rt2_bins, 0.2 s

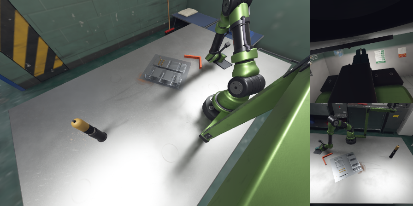R 235 -428 39, -4 -93 -36, 100 -5 1, 5. Camera 31 455 531, 39 -35 -85, -66 -75 0

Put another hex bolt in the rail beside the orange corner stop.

0 136 145 136 144 125 94 255
